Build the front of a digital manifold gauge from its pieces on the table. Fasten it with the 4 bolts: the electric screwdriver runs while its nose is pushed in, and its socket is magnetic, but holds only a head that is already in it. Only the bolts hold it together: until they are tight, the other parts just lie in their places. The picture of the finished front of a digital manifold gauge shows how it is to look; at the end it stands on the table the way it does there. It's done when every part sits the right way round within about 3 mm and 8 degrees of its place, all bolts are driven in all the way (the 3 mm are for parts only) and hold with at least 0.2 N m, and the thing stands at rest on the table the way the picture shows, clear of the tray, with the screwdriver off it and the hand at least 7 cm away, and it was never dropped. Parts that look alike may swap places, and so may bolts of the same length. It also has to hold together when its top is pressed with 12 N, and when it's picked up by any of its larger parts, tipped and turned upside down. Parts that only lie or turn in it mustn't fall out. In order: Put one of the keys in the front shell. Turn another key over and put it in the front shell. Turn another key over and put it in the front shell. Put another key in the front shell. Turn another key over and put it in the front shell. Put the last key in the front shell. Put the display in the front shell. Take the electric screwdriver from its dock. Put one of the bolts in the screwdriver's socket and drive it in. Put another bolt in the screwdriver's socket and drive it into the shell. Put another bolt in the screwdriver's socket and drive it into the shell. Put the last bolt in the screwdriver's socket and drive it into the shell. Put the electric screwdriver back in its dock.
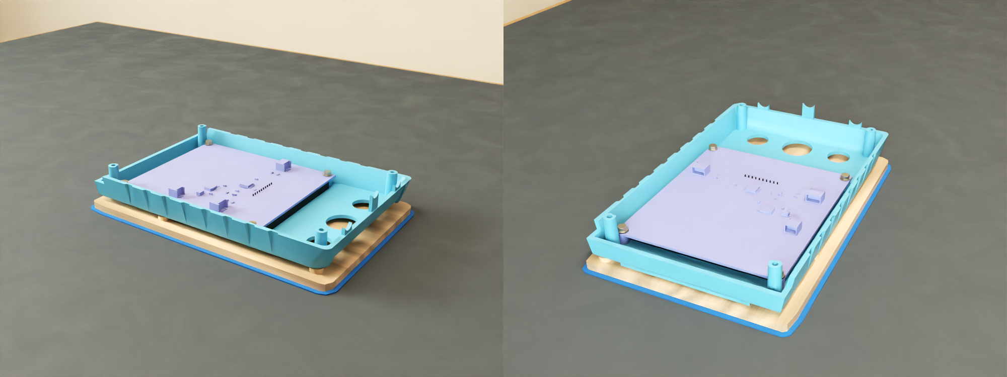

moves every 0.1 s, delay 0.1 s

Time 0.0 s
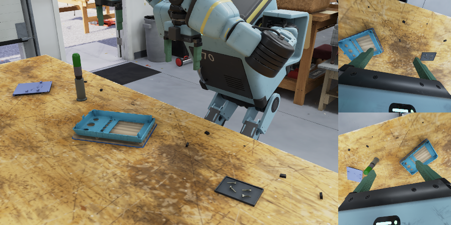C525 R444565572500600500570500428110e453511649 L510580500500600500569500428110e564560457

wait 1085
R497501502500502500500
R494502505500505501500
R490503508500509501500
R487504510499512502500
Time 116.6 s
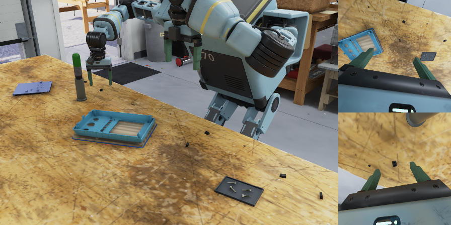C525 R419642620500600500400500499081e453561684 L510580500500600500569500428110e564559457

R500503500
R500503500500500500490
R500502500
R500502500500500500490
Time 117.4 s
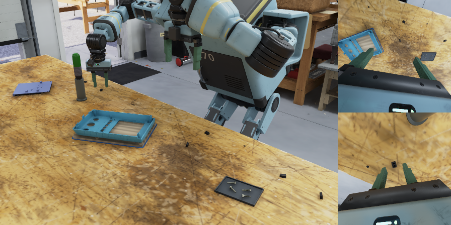C525 R419645620500600500400500499043e452562684 L510580500500600500569500428110e564559457

R500503500
R500503501500500500492
R500503500
R500503500500500500495
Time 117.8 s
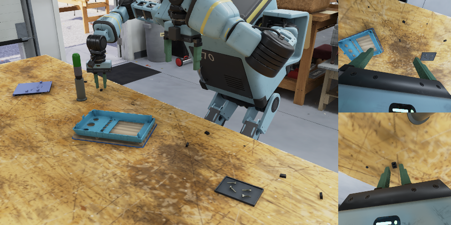C525 R419646621500600500400500499021e452562684 L510580500500600500569500428110e564559457

R500504500
R500506500
R500505500
hold
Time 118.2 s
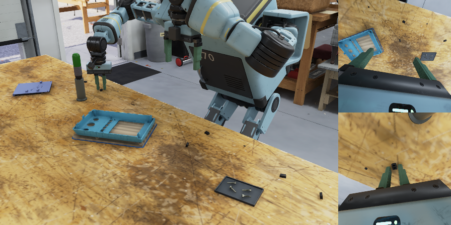C525 R419648621500600500400500499020e452563683 L510580500500600500569500428110e564559457

hold
R500500500500500500480
hold
hold
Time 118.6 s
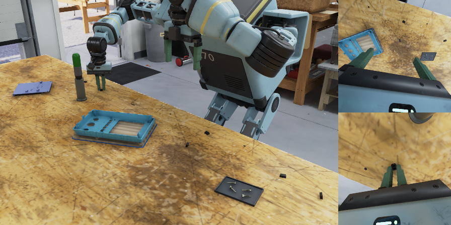C525 R419648621500600500400500499013e452563683 L510580500500600500569500428110e564559457

hold
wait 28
L500500500500500500492
R500493500 L503506501500495500500e505497498
R500482500 L507517504500487500486e514492495
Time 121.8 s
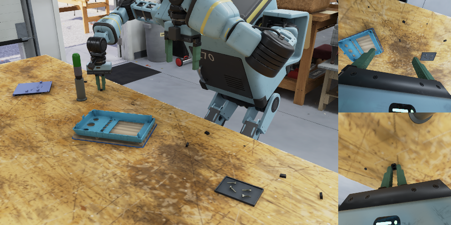C525 R419647621500600500400500499013e452563684 L510581500500600500571500430102e565559457

R505474494500494500500 L512528506500479500500e521488493
R511473486500485500500 L516536507500473500485e526485493
R518479476501475500500e494508495 L520544508501468500500e523495493
R521483468500468500500 L520544510500467501485
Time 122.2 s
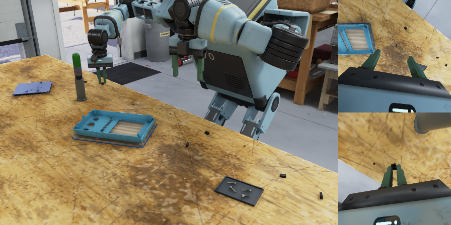C525 R423636615499600500402499478013e452561684 L516596503500600500593500462074e574554454

R526490464500463499500 L520546510500467500500
R526490461500461500500 L519542509500466500485
R527493460500460500500 L520545509501466500500e510520496
R528492461500460500500 L520544509501467500488
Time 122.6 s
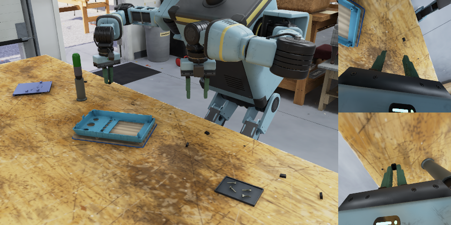C525 R435632598500600500430500428013e444573675 L525616507500600500599500512046e578563452

R526492461500460500500 L518542508500468500500
R522493460500460500500e480526457 L517540507500471500493
R517496458500460499500 L514538506500476500500
R512497457500460500500 L511535505500481500500
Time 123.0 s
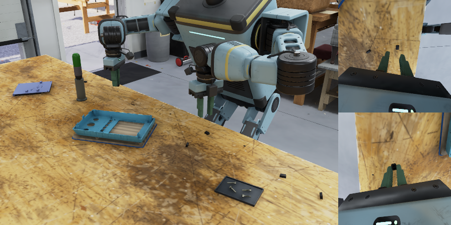C525 R444629581500600500484500401013e435585657 L532634510500600500585500552027e581573452

R507499456500460500500 L507529504500488500500
R502499454500460500500 L503522501500495501500
R499500452500460500500e490500451 L500514500
R497501451500459500500 L500506500500500500500
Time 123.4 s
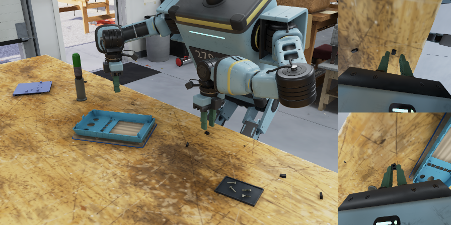C525 R446629561500600500543500410013e430590634 L534644511500600500579500561027e583580452

R495501452499460500500e496496455
R495503454499461500500
R495506456499463501500
R496510459499465501500
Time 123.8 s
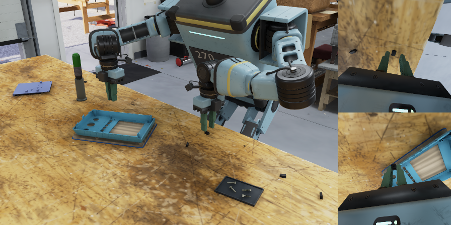C525 R444630541500600500586500449012e430589615 L534644511500600500579500561027e583580452

R497516469499473500500
R498522482500484500500
R498525493500493500500
R499523498
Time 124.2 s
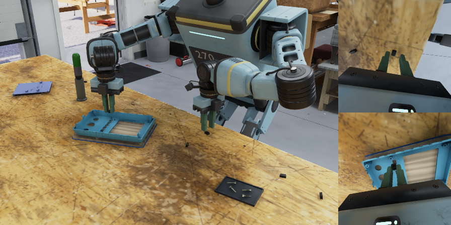C525 R443638531500600501597500474012e432592607 L534644511500600500579500561027e583580452

R499515500
R500506500499500500500
hold
hold
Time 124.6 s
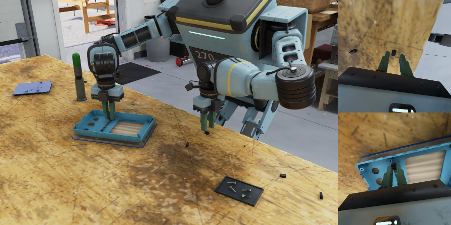C525 R443642531500600500597500475013e433594608 L534644511500600500579500561027e583580452

hold
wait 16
R500502500
R500504499
R501504499
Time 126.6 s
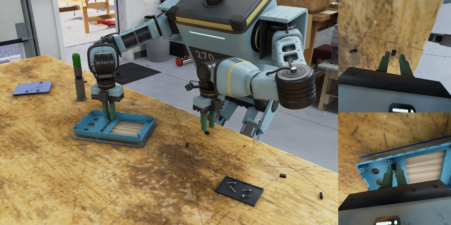C525 R443643531500600500597500474013e433595608 L534644511500600500579500561027e583580452

R501504499
R500503499
R500503500
R500503500
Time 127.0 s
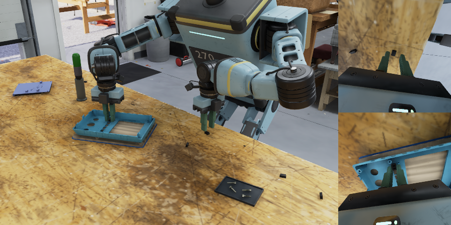C525 R443645531500600500597500475013e433595607 L534644511500600500579500561027e583580452

R500503500
hold
R501501500
hold
R500500500
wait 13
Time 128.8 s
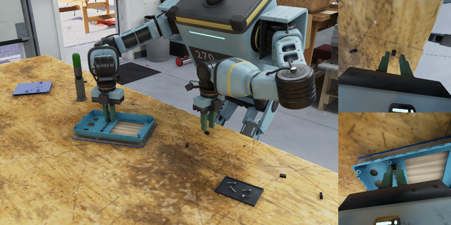C525 R443645531500600500597500475013e433595607 L534644511500600500579500561027e583580452

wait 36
L500501500500500500495
L499505499500502500500
L499509499500503500493
L499510499
L500508500
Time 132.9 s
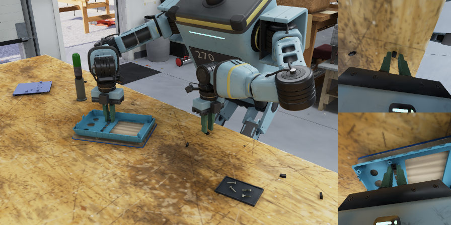C525 R443645531500600500597500475013e433595607 L534648511500600500581500559020e583582452

L500504500
hold
hold
L500500500500500500493
hold
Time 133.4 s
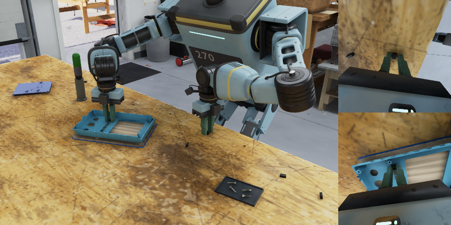C525 R443645531500600500597500475013e433595607 L534648511500600500581500559020e583583453

L500500500500500500494
hold
L500500500500500500497
hold
L500500500500500500497
L500500500500500500497
L500500500500500500497
L500500500500500500497
L500500500500500500497
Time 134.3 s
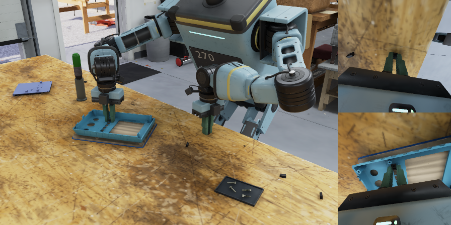C525 R443645531500600500597500475013e433595607 L534648511500600500581500559010e583583453

L500500500500500500497
L500500500500500500497
L500500500500500500497
L500500500500500500497
L500500500500500500497
L500500500500500500497
L500500500500500500497
L500500500500500500497
L500500500500500500497
L500500500500500500497
L500500500500500500497
L500500500500500500497
L500500500500500500497
L500500500500500500497
L500500500500500500497
L500500500500500500497
L500500500500500500497
L500500500500500500497
L500500500500500500497
L500500500500500500497
L500500500500500500497
L500500500500500500497
L500500500500500500497
L500500500500500500497
L500500500500500500497
L500500500500500500497
L500500500500500500497
L500500500500500500497
L500500500500500500497
R500500500500500500514 L500500500500500500497
R500500500500500500505 L500500500500500500497
L500500500500500500497
